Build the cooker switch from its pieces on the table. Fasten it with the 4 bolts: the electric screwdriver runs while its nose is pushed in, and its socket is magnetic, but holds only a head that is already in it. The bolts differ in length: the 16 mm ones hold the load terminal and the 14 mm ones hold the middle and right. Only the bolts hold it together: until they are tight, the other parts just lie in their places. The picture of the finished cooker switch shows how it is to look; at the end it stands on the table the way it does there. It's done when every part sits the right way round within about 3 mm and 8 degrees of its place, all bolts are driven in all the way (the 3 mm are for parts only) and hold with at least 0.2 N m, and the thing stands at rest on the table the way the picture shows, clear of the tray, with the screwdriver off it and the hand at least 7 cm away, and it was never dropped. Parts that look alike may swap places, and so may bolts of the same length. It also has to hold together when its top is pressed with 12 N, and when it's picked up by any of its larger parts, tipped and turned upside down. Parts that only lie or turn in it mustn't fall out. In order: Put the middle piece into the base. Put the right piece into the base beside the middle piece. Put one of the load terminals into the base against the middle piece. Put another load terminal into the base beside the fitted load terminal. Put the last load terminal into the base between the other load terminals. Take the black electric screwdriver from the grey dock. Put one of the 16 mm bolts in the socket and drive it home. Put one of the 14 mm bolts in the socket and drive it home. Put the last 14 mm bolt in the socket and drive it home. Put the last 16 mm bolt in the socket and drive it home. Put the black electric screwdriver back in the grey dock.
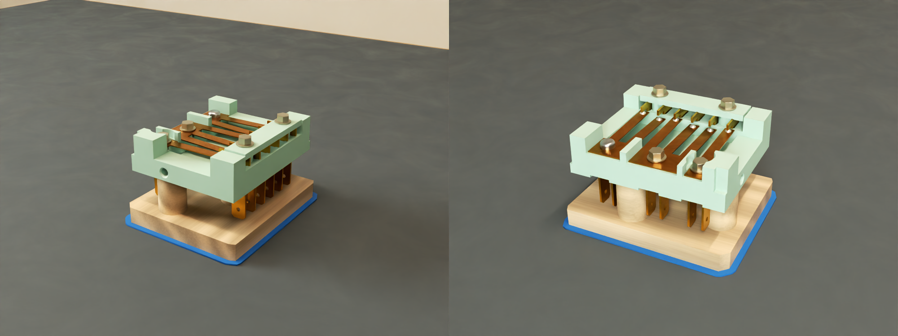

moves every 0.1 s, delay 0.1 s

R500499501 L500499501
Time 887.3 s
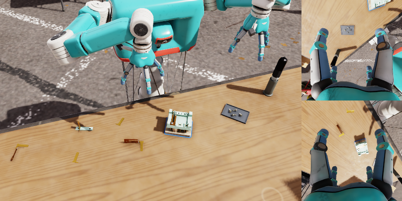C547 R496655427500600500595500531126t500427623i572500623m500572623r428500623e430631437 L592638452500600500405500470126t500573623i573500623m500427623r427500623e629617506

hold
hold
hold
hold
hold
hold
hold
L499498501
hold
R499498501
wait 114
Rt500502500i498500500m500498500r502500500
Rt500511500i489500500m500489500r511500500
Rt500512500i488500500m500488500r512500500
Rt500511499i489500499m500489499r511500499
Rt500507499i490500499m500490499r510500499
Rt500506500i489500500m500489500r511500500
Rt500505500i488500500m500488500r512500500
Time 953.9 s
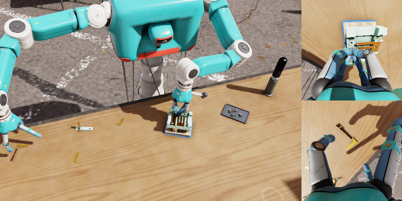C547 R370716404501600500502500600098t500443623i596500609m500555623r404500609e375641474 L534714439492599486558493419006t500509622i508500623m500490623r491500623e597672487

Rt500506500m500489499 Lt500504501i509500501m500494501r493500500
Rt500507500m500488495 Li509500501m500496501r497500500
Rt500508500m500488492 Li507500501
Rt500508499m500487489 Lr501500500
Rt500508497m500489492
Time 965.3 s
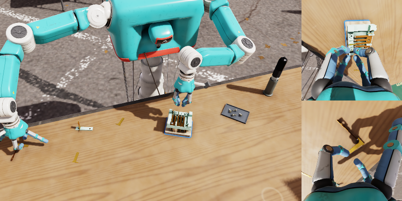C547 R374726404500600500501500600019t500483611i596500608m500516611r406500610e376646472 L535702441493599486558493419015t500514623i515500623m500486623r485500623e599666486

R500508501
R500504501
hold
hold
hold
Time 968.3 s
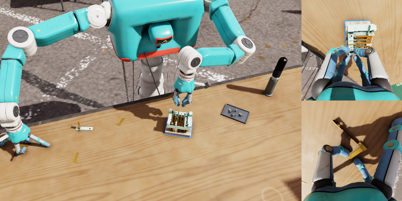C547 R374731404500600499501501600019t500483611i596500608m500516611r406500610e376649472 L535702441493599486558493419015t500514623i515500623m500486623r485500623e599666486

R500503501
R500499501
hold
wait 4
Rt500505500m500495500r498500498
hold
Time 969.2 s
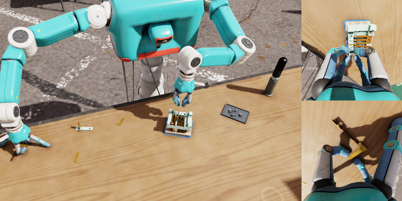C547 R374732404500600499501501600019t500484611i596500608m500516611r406500610e376649472 L535701441493599486558493419015t500514623i515500623m500486623r485500623e599666486

hold
Rt500504500m500495500
Rt500504500m500495500
Rt500504500
R500498501t500505500m500495500
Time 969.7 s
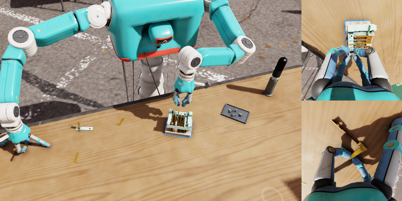C547 R374732404500600499501501600006t500490611i596500608m500510611r406500611e376649472 L535701441493599486558493419015t500514623i515500623m500486623r485500623e599666486

R500497501t500501499i499500501m500497498
R500495500t500503496i495500504m500494495r500500499
R499492500t500503496r502500502
R499487500t500506496i495500504m500492494r504500503
R500484500i495500504r504500503
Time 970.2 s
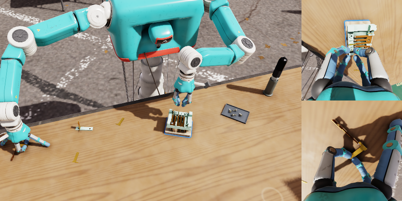C547 R374731404500600499501501600005t500490611i594500610m500509611r408500612e376648472 L535702441493599486558493419015t500514623i515500623m500486623r485500623e599666486

R500485500i495500504m500492496r505500503
R500491501i494500504r506500504
Ri494500504m500492495r506500504
Ri494500504m500491494r506500503
R500498500i494500503r505500503
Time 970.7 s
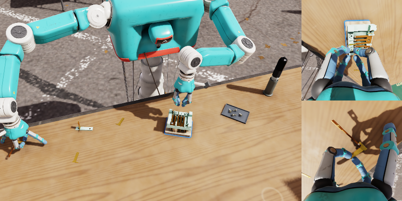C547 R374725404500600499501501600005t500491612i586500616m500510612r415500617e375646473 L535701441493599486558493419015t500514623i515500623m500486623r485500623e599666486

Ri494500503
Rr504500502
Ri495500502r502500501
hold
Rr502500501
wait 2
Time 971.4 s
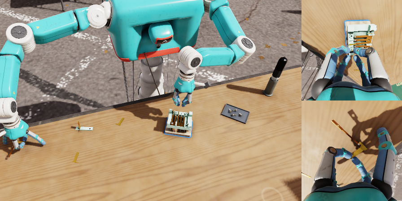C547 R374725404500600499501501600005t500491612i576500621m500510612r423500621e375646473 L535701441493599486558493419015t500514623i515500623m500486623r485500623e599666486

Rm500491493
hold
hold
hold
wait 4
Rt500505497
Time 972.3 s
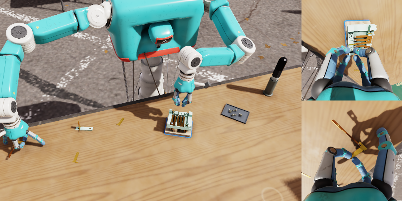C547 R374725404500600499501501600005t500491612i576500621m500509612r423500622e375646473 L535701441493599486558493419015t500514623i515500623m500486623r485500623e599666486

hold
hold
Rt500506496
Rm500496498
hold
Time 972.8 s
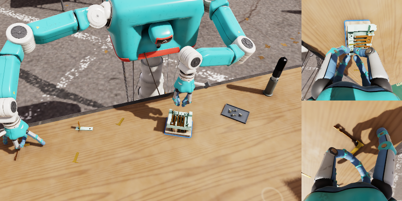C547 R374725404500600499501501600000t500494610i576500621m500504608r423500622e375646473 L535701441493599486558493419015t500514623i515500623m500486623r485500623e599666486

hold
Rt500503498
hold
hold
Rm500496498
hold
hold
Rt500503498
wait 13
R501498501500498499500 L499498501500502500500t500507500i507500500m500493500r493500500
R505496502501494498500 L497496500499506501500t500511500i510500500m500490500r490500500
R499499501500501501500 L500499501500499500500m500490500
L502500501t500505500
hold
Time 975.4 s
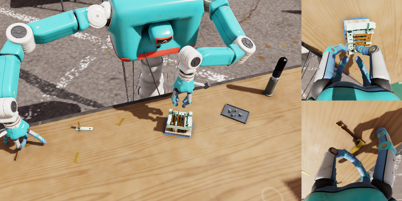C547 R375725404501600500499500600000t500494610i576500621m500504609r423500622e375646473 L535701441492599486556493417031t500523623i522500623m500478623r478500623e599665486

hold
hold
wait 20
R502497501500498499500 L499497501499502500500
R516491504500485496500 L493491500497516502500
R530486507501470493500 L487484499495530503500
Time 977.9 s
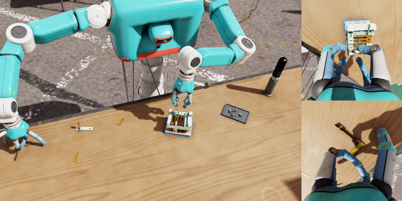C547 R376725404501600500496500600000t500494610i576500621m500504609r423500622e375646473 L535701441491599486554493416036t500525623i524500623m500475623r475500623e599666486

R538485509501464492500 L484480498493536503500
R540486508499463491500 L483479498492537503500
R539487508498462491500 L483480498491537503500
R537487509498463490500 L483481498489537504500
R537487509497463490500 L483481497488537504500
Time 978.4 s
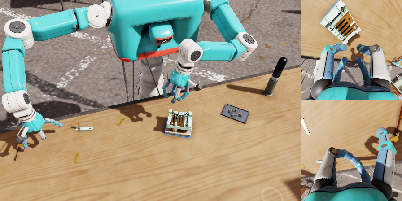C547 R397718409515599504434507575000t500494610i576500621m500504609r423500622e374642474 L525691439475595483490480403036t500525623i524500623m500475623r475500623e599660484

R538487508495463490500 L483481498486537503500
R538487509494464489500 L483481498485536502500
R539486509493464488500 L482481498484535502500
R539486509492464488500 L482482498483534503500e495499498
R539486508490464488500 L483481497482534503500
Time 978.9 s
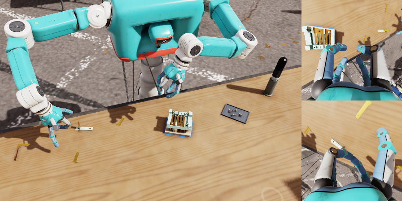C547 R418711414530595510405529514000t500494610i576500621m500504609r423500622e375642474 L515682438458589481434456439036t500525623i524500623m500475623r475500623e597656483

R538486509489465488500 L483481497480533502500
R537486510489466488500 L482480498479533502500
R537487510488466487500 L483481498478532502500
R537486509487466487500 L485482497477531501500
R537486509485467487500 L486484498479527501500
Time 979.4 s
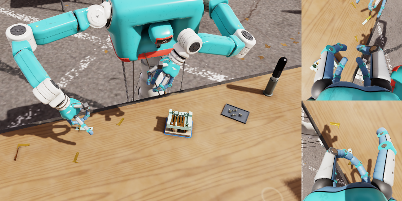C547 R439705419544589515428544447000t500494610i576500621m500504609r423500622e376646471 L506672436442579479418443508036t500525623i524500623m500475623r475500623e595655482

R537486509484468486500e506508493 L487486499482522501500
R538487510484468486500 L490490499486516501500e495502499
R538487509483468485500e508514490 L493493500491510501500
R538487509482469485500 L497497500496505500500
R537484508481471485500
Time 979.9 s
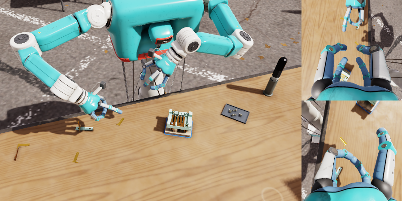C547 R460698424556580519485532407000t500494610i576500621m500504609r423500622e380652467 L500667435435573479428449547036t500525623i524500623m500475623r475500623e592655481

R534487509482474487500
R529490507484479489500
R521493505489485491500
R513494504493491494500
R506496502496496497500
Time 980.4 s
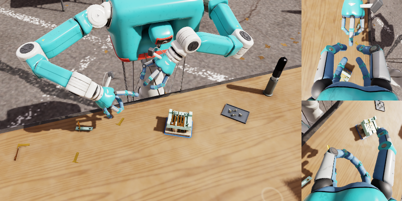C547 R476693427564573522528504404000t500494610i576500621m500504609r423500622e386660462 L500667435435573479428449548036t500525623i524500623m500475623r475500623e592655481

hold
hold
hold
hold
hold
R500498501
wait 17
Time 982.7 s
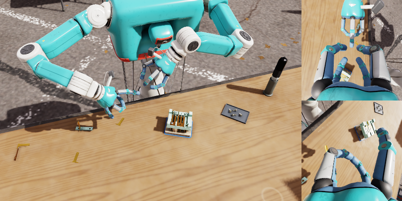C547 R477692427565573521530501405000t500494610i576500621m500504609r423500622e386661461 L500667435435573479428449548036t500525623i524500623m500475623r475500623e592655481

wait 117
Rt500501501m500499501
Rt500488509i499500501m500510508r501500500
Rt500465516i498500501m500539518r503500501
Rt500444513m500554516r503500501
Rt500451505i498500501m500553507
Rt500465497m500536498
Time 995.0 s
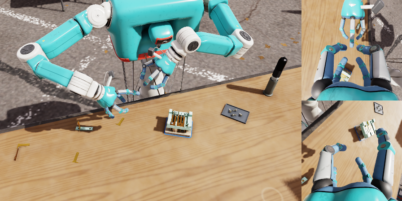C547 R477692427565573521530501405056t500464626i574500622m500533626r426500622e386661462 L500667435435573479428449548036t500525623i524500623m500475623r475500623e592655481

Rt500482496m500522495
hold
Rt500496499
hold
hold
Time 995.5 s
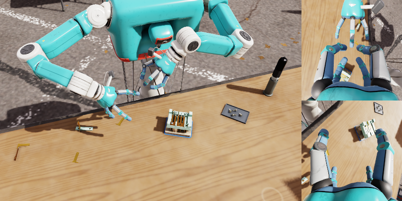C547 R477692427565573521530501405126t500427623i573500623m500572624r426500623e386661462 L500667435435573479428449548036t500525623i524500623m500475623r475500623e592655481

hold
Rt500501500
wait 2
R496498500500500501500t500508500i491500500m500492500r509500500
R490499497501501502500t500512500i487500500m500488500r513500500
R481500494502503504500t500511500i488500500m500489500r512500500
R472502491503505507500t500509500i489500500m500490500r511500500
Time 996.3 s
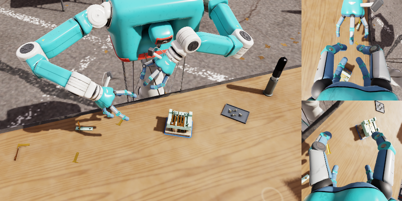C547 R474693426564574521529503404113t500437624i563500623m500563624r437500623e386660462 L500667435435573479428449548036t500525623i524500623m500475623r475500623e592655481

R464504488503507509500t500506500i488500500m500490500r512500500
R458505486503509511500t500505500i488500500m500489500r512500500
R454506485503510512500t500505500i489500500m500490500r512500500
R452506485504510512500t500506500i488500500m500489500r512500500
R452507485503510512500t500507500i488500500m500489500r512500500
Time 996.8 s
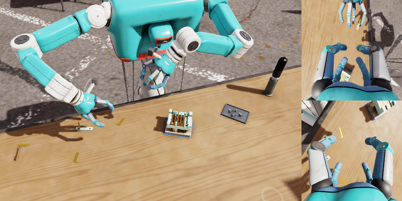C547 R452697419552584517512513402089t500446624i547500623m500549624r453500623e380653466 L500667435435573479428449548036t500525623i524500623m500475623r475500623e592655481

R452507485502510512500t500508500i488500500m500489500r512500500
R451507485502511512500t500509500i488500500m500488500r512500500
R451508485502511511500t500509500i488500500m500487500r512500500
R451508485502511511500t500511500i487500500m500487500r512500500
R451506484501511512500t500512500i487500500m500487500r512500500
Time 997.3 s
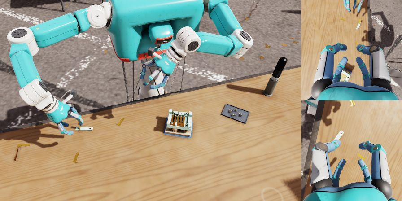C547 R425702410536593513489518402060t500459624i530500623m500532624r470500623e378648470 L500667435435573479428449548036t500525623i524500623m500475623r475500623e592655481

R452505484500511512500t500513500i487500500m500486500r513500500
R452506484500512511500t500513499i494500499m500493499r506500499
R452507484499512511500t500513499i494500499m500493499r506500499
R452506484499512511500i498500499m500497499r502500499
R451505485499512511500t500505498i488500496m500488496r511500496
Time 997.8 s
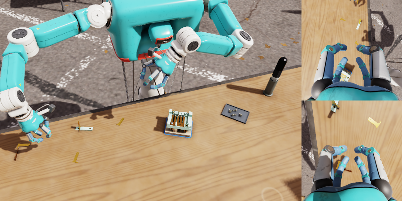C547 R398706400518598507464513408027t500478623i517500623m500519623r482500623e378648468 L500667435435573479428449548036t500525623i524500623m500475623r475500623e592655481

R451505486498511510500t500511494i478500488m500477488r523500488
R451506486497511510500t500518489i470500480m500469479r530500480
R454508485497511510500t500515491i479500485m500478484r522500485
R461509487497510509500t500507497i485500490m500483489r515500490
R470509490498508507500t500503499i488500492m500486491r512500492
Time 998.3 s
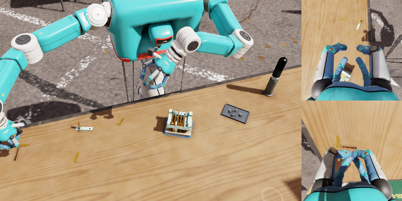C547 R371711391501600502443502418002t500491616i505500618m500507618r495500617e383651463 L500667435435573479428449548036t500525623i524500623m500475623r475500623e592655481

R479508493498505505500t500501500i490500494m500488493r510500494
R489507496499503503500t500501500i492500495m500489494r508500495
R495504499t500500501i493500496m500491495r507500496
Rt500499501i495500497m500492496r505500497
Rt500499501i496500498m500494497r504500498
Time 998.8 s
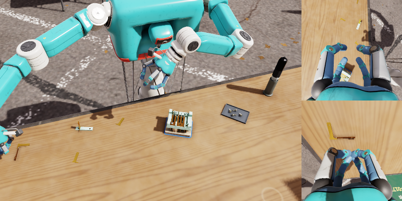C547 R363715388495600500438497422004t500490619i505500618m500507619r495500618e389654457 L500667435435573479428449548036t500525623i524500623m500475623r475500623e592655481

Rt500495505i510500505m500508504r490500505
Rt500495504
hold
Rm500504501
hold
Ri501500500
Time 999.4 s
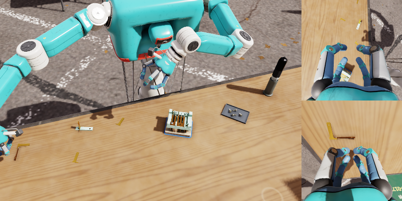C547 R363715388494600500438497422018t500484623i515500623m500515623r485500623e389654457 L500667435435573479428449548036t500525623i524500623m500475623r475500623e592655481

hold
hold
hold
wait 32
R501500500
R505504501
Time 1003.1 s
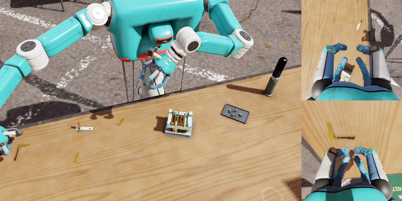C547 R363716388494600500438497422018t500484623i515500623m500516623r485500623e389654457 L500667435435573479428449548036t500525623i524500623m500475623r475500623e592655481

R509510501499499500500
R512518502499498500500
R512521502
R508519502500499500500
R504514502
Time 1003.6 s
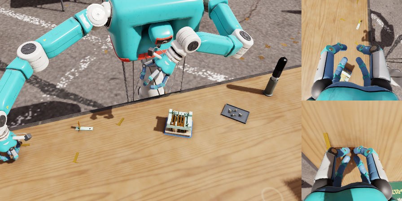C547 R369724389494600499439496421018t500484623i515500623m500516623r485500623e388657459 L500667435435573479428449548036t500525623i524500623m500475623r475500623e592655481

R501507502
R500501501
R500499501
Rt500502500i497500500m500498500r503500500
Rt500505500i495500500m500495500r505500500
